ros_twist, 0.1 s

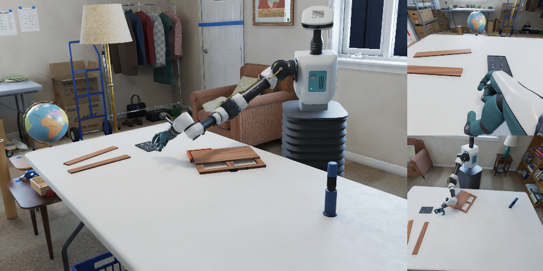R 350 -810 58, 31 -50 -81, -85 -53 1, 31, tips 16 16 107, 16 79 107, 7 44 74, -10 40 66, -21 40 59. Base. Camera 2180 -326 692, -95 -12 -29, -12 99 -4

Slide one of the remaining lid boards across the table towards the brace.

twist: {linear: {x: 0.000, y: 0.004, z: 0.004}, angular: {x: 0.00, y: 0.00, z: 0.00}}
gripper: {position: 0.031}
thumb: {thumb_x: 0.000, thumb_y: 0.000, thumb_z: 0.000}
index: {index_x: 0.000, index_y: 0.000, index_z: 0.000}
middle: {middle_x: 0.000, middle_y: 0.000, middle_z: 0.000}
ring: {ring_x: 0.000, ring_y: 0.000, ring_z: 0.000}
little: {little_x: 0.000, little_y: 0.000, little_z: 0.000}
cmd_vel: {linear: {x: -0.143, y: -0.156}, angular: {z: 0.12}}
